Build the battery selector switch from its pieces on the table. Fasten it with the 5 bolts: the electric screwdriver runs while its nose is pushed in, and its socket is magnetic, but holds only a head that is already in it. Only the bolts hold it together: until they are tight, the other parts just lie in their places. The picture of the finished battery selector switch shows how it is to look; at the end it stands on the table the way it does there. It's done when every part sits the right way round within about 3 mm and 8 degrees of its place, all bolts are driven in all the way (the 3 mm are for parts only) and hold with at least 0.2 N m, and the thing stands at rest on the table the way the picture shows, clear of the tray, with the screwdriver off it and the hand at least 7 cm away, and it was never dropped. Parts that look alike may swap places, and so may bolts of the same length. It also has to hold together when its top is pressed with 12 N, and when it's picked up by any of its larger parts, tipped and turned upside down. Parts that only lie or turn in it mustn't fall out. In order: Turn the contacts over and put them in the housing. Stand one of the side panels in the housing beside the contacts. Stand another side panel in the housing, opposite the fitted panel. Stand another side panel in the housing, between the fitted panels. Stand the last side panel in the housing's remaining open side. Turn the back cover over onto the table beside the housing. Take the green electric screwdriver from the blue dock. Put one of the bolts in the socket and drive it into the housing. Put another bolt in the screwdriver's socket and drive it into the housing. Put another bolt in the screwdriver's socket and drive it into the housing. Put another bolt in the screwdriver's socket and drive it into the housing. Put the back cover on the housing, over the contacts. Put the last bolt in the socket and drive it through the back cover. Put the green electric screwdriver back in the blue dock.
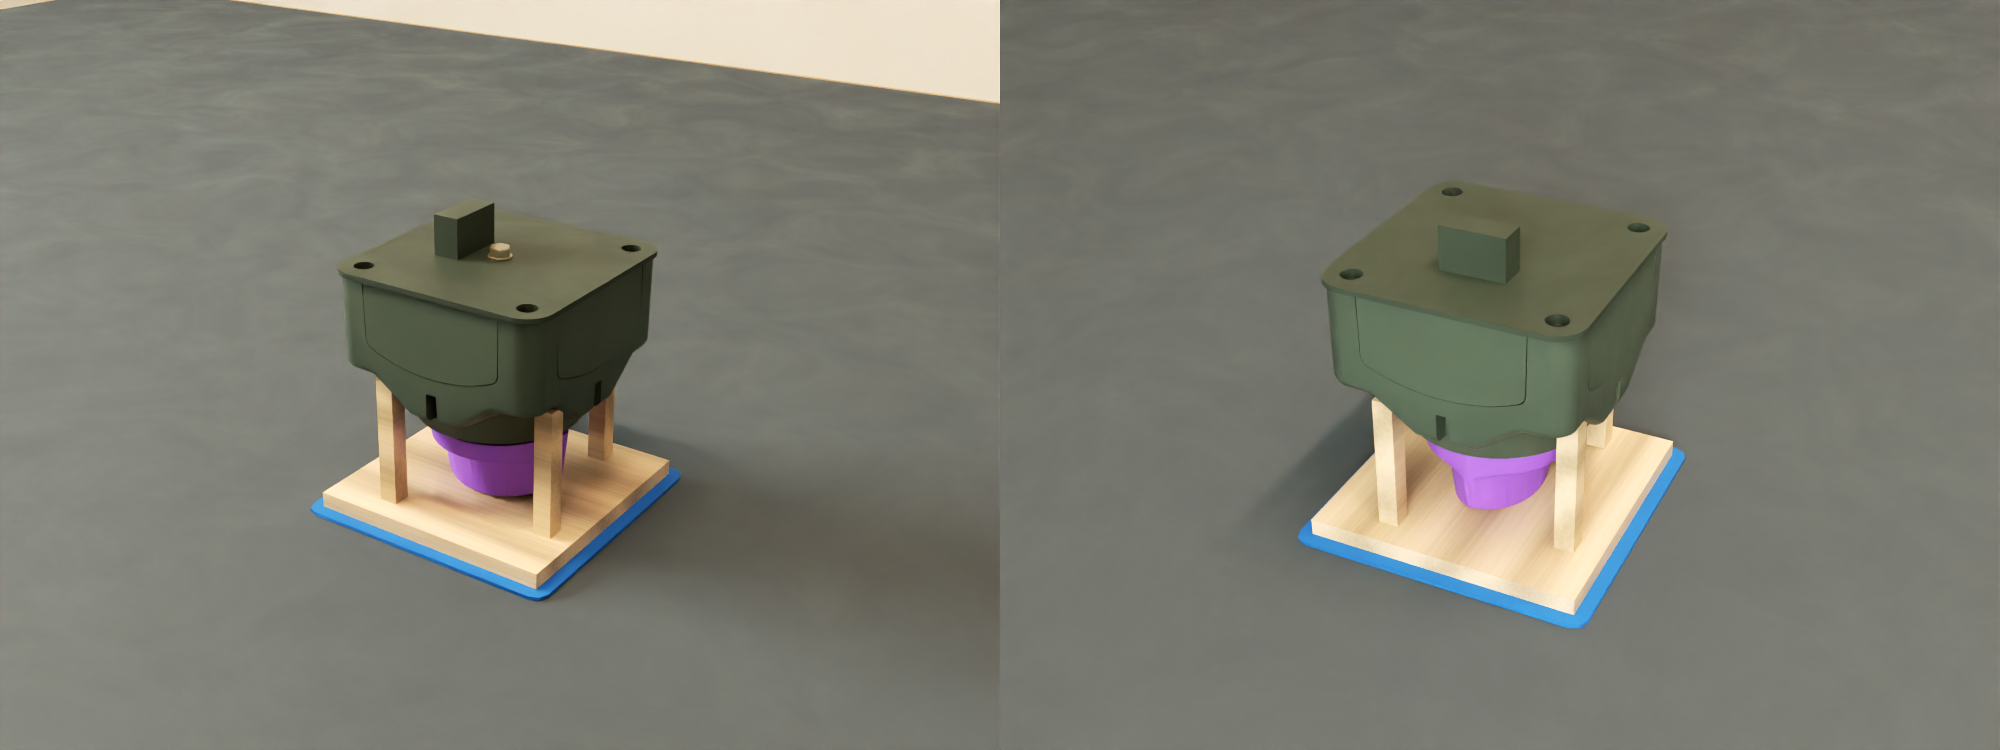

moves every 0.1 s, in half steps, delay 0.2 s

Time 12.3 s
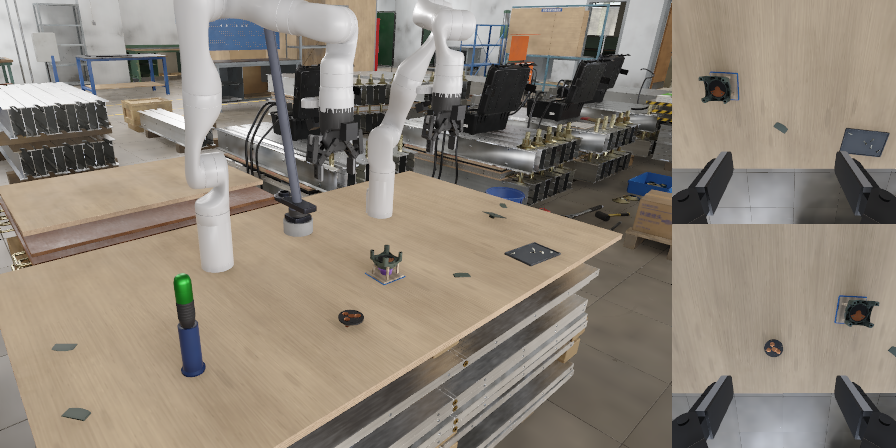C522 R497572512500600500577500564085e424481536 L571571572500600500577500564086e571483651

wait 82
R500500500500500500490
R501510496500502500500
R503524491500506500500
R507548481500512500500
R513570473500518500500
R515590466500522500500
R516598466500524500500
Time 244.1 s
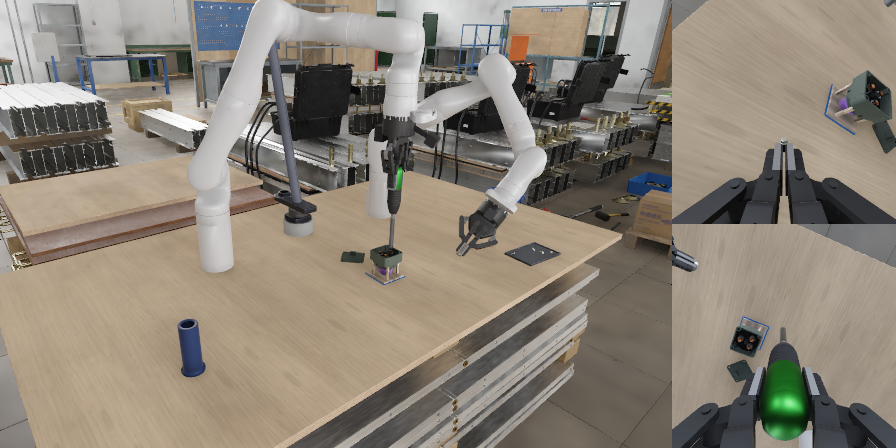C522 R533577520500600499450499413032e462490552 L585635546437570465424455546002e621525628

R501510496507500487500 L437492465454524506500
R504516492514500477500 L437490467453522504500
R505522490516500472500 L439492467455520504500
R506526492516500470500 L435496466459516502500
R508528498513500475500 L442504468468512504500
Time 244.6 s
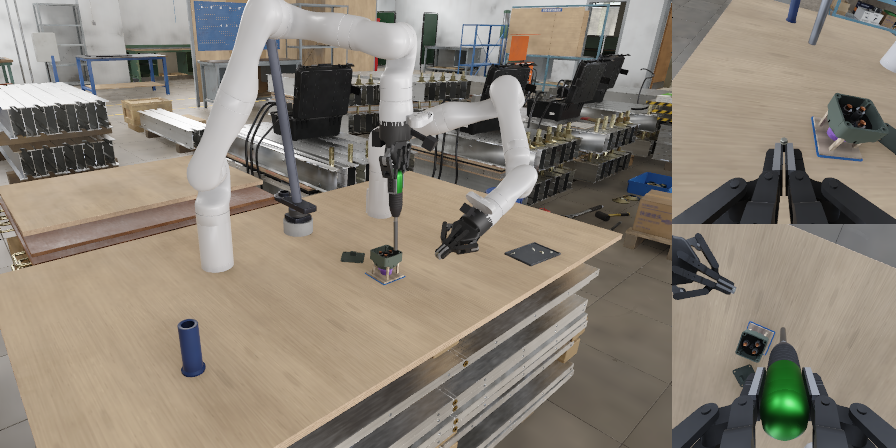C522 R534580519509600505451508413032e457488550 L567632536424549457443481580002e632543631

R506522498 L454506474
R504514501 L472508484496500499500
L487504493
L496502499500500500500
hold
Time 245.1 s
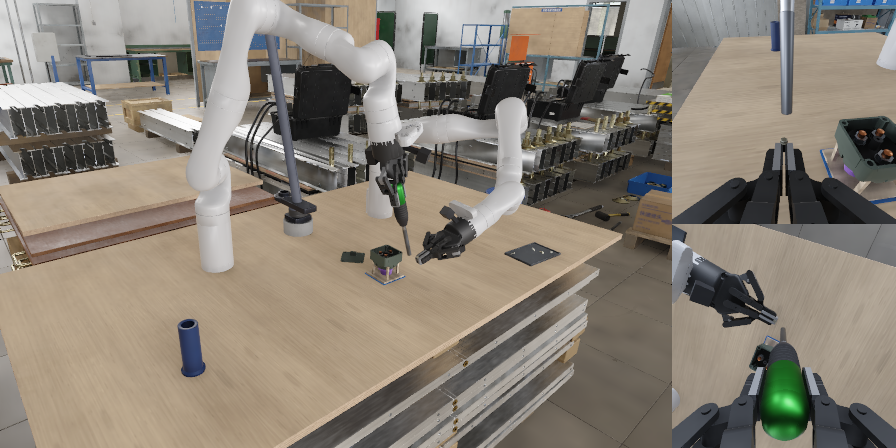C522 R535587518525596513453524415032e452486546 L554632528419537454451500587002e635557627

hold
R500498500501500497500
hold
hold
hold
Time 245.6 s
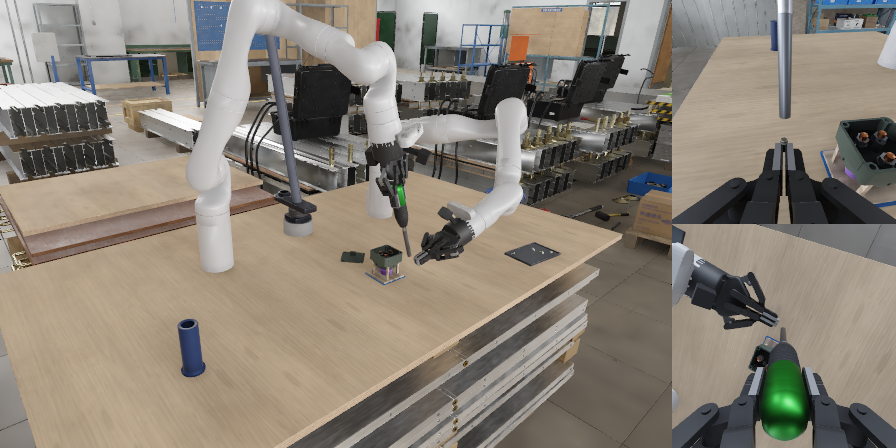C522 R535587518525596514453524415032e452486546 L553632528419537454451500587002e635558627

R500498500
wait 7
R503498501
R510498505
R517498507
R517502507
R512502505
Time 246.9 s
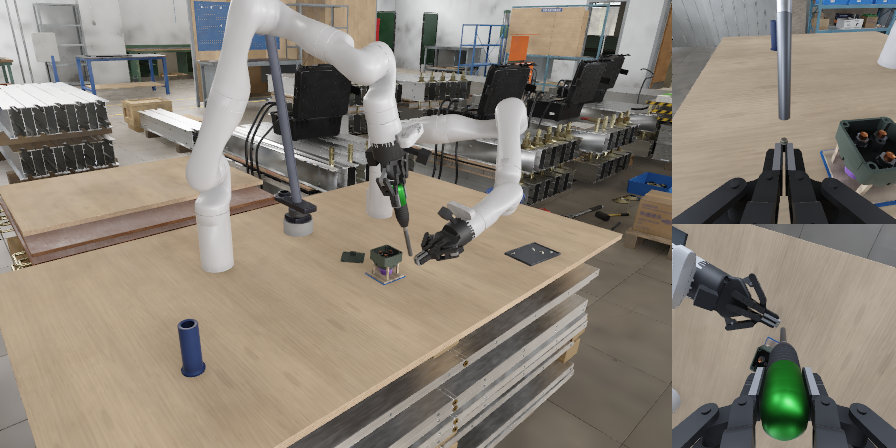C522 R536587518526596514453525415032e452486546 L553632528419537454451500587002e635558627

R508504504
R505504503
R503506501
R501506502
R500504500
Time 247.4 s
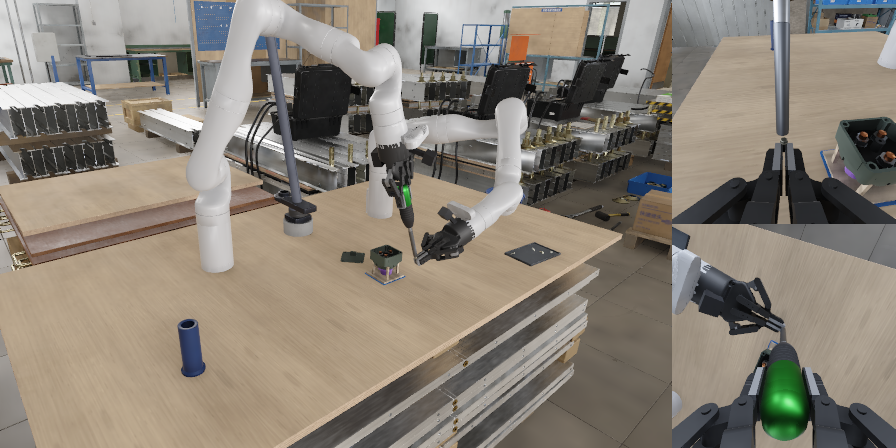C522 R539588520525596514453525415032e454487546 L553632528419537454451500587002e635558627

R500502500
R502500499
hold
R501502502
R501504502 L500498500
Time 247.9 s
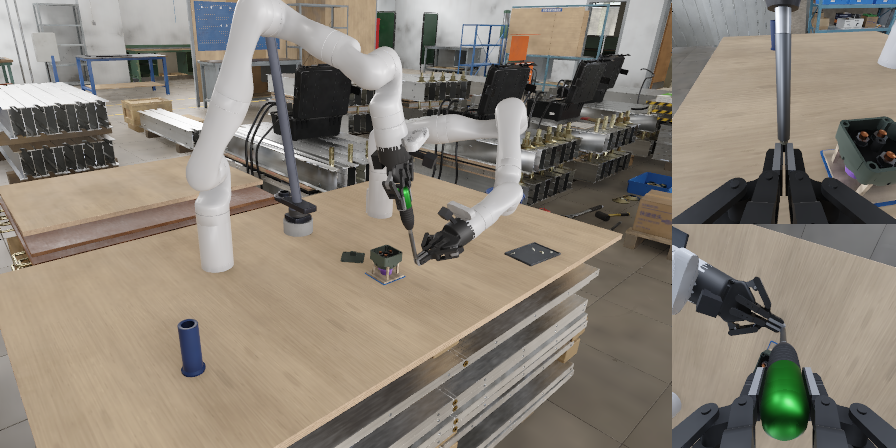C522 R539589520525596514453525415032e455487546 L553633528419537454451500587002e635558627

R501506502
R503508501
R503510503
R503510503
R501510504
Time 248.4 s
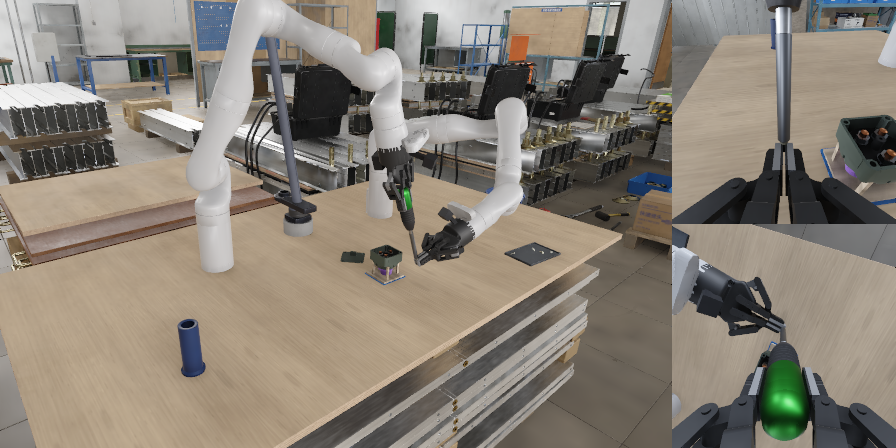C522 R540590520526596514453525415032e455487546 L554633528420538454450500587002e635558627

hold
R498510501
R497508499
R499506498
R502506499
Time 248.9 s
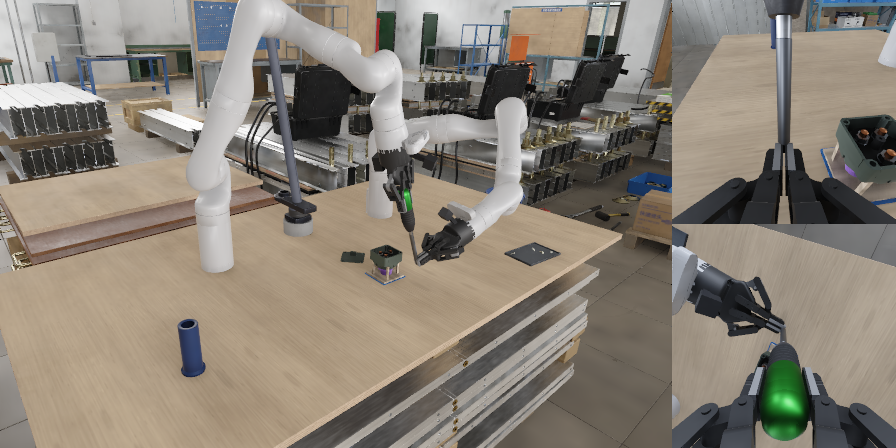C522 R540591520526596514453525415032e455487546 L554633528420538454451500587002e635557626

R501506502
R499504504
R499502503
R498500501
R498498501
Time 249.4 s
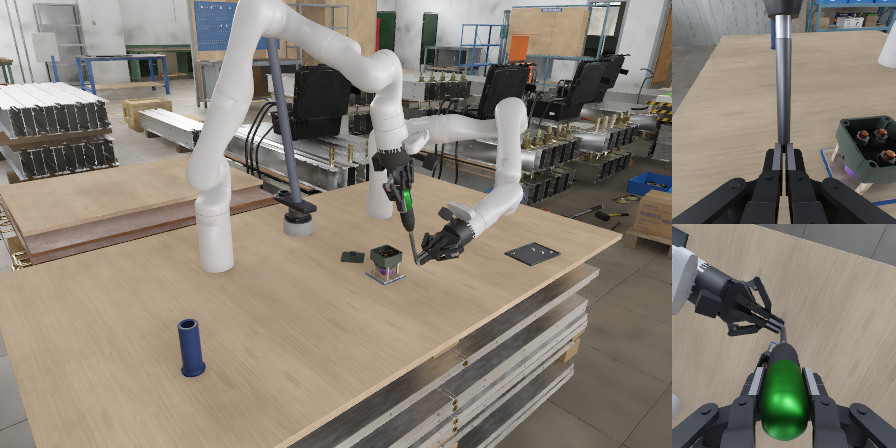C522 R540590520526596514453525415032e455487546 L553633528419538454451500587002e635557626

R498498501
hold
R500500500
Re506502506
hold
hold
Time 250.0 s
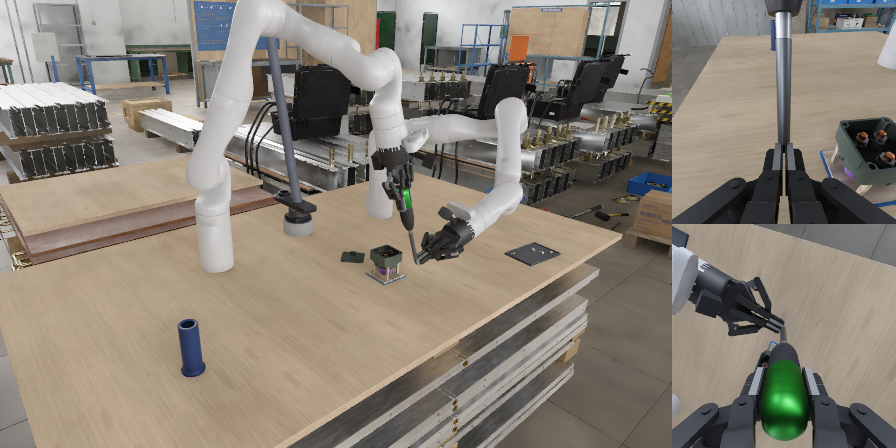C522 R539590520526596514453525415032e455487546 L553632528419537454451500587002e635557627

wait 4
L500500500500500500514
L500500500500500500506
hold
hold
hold
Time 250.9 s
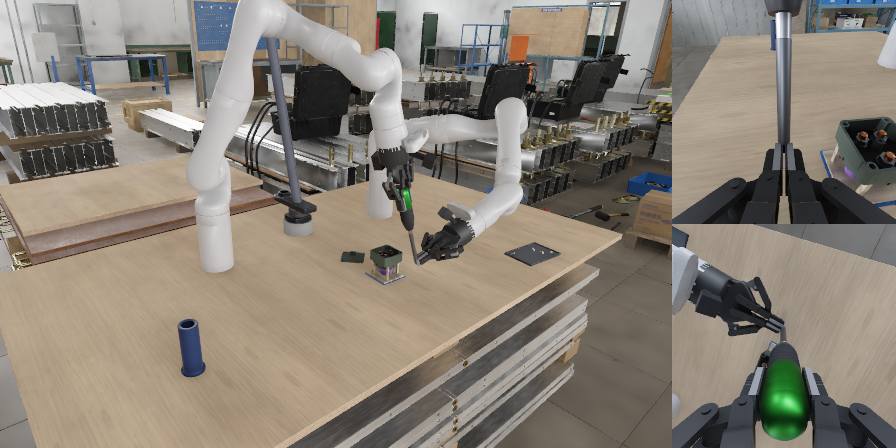C522 R539590520526596514453525415032e455487547 L553633528419538454451500587003e635557626

hold
hold
hold
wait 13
R497492499
R495482497
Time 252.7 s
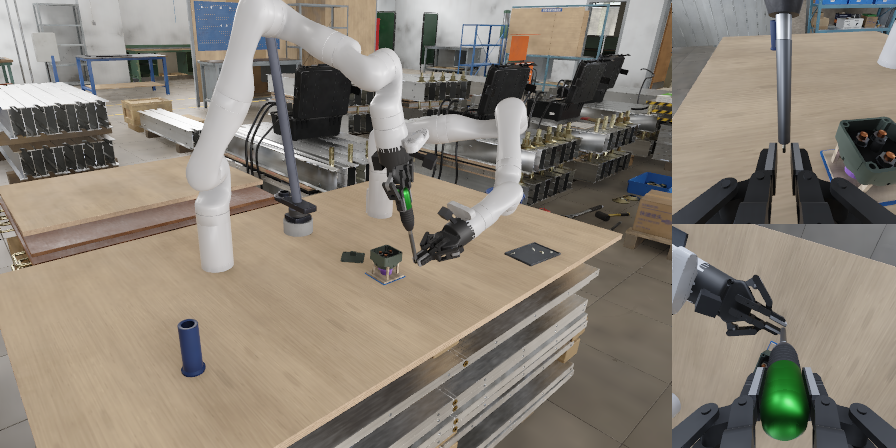C522 R540590520525596514453525415032e455487547 L553633528419537454451500587012e635558627

R497476509497500503500 L505498503
R500478534495500510500 L513492507
R503488564491500518500 L526486517e503480522
R505498582486500523500 L535482533
R505506591485500526500 L526484549
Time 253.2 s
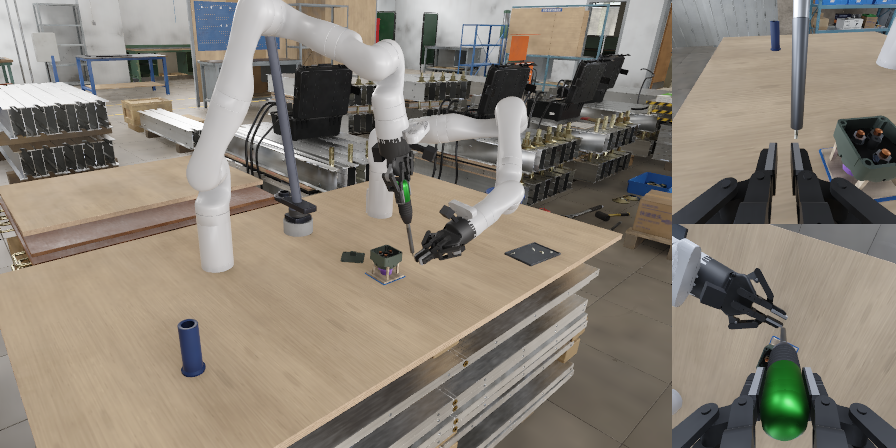C522 R539586525521597511452520415032e455487549 L555631529419537454451500587012e635557628

R506508586485500526500 L500488561
R506508565489500520500 L474494565
R504514541493500513500 L465502563
R501512516 L460504561
R500504506 L462504560
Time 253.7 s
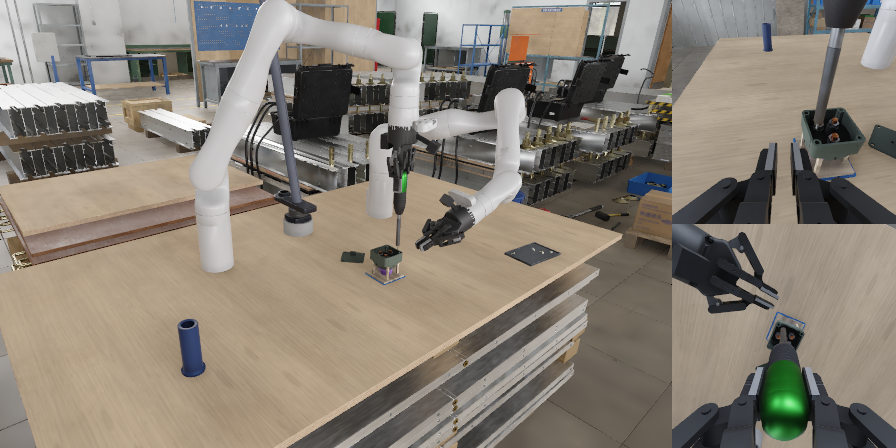C522 R540588544501600499450500414032e463490561 L556629544419537454451500587012e638552639

L465502561
R500498500 L465502561e506498538
L468502552
L478502538
L490500522
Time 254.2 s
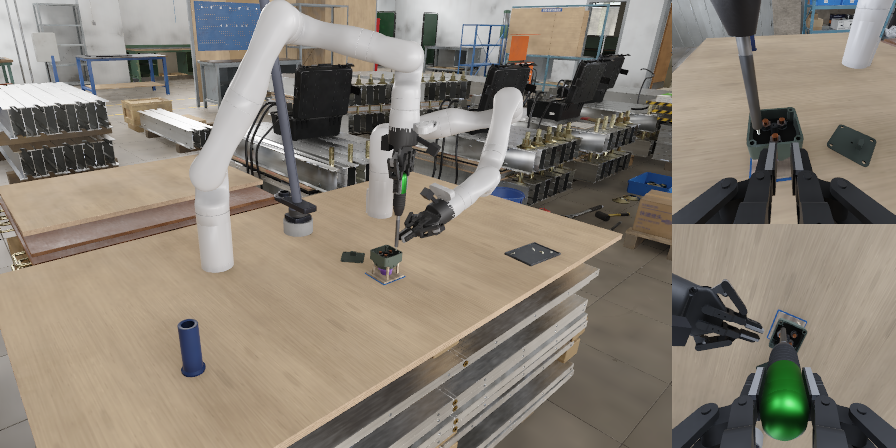C522 R540589546500600499450499414032e465491562 L546629560419537454451500587012e640552650

hold
L498500501
hold
hold
hold
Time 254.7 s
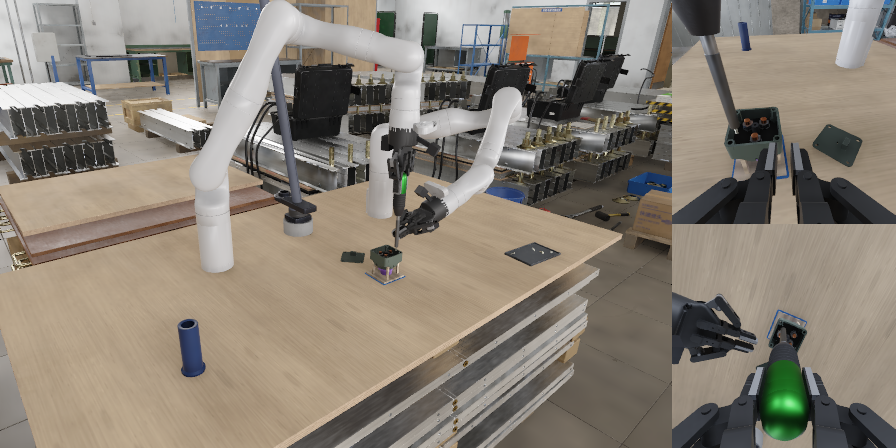C522 R540589546500600499450499414032e465491562 L543630563419537454451500587012e640553654

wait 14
R500502500
R499508503
R499512503
R501514502
R500512500
R499512498
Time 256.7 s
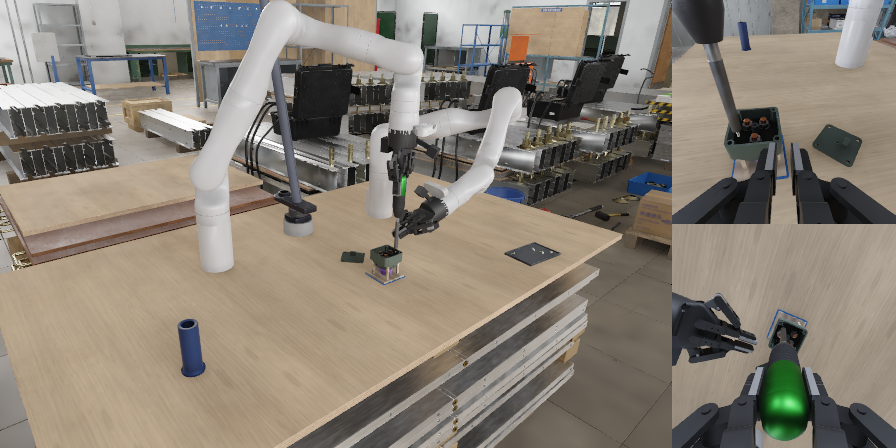C522 R540591546500600499450499414032e465491563 L543630563419537454451500587012e640553653

R499508498
R500508500
R502506499
R502504499
R502502499
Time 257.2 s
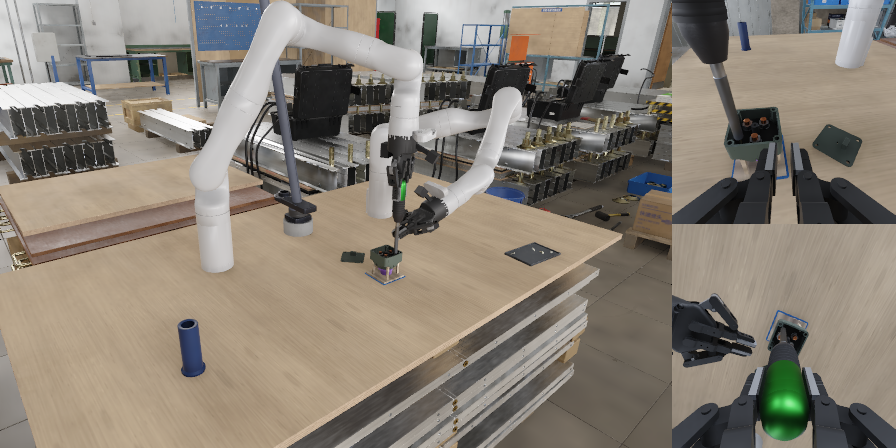C522 R540594546500600499450499414032e466492562 L543630563419537454451500587012e640553654

R501502497
R503500497
R504498501
R504498505
R500498506
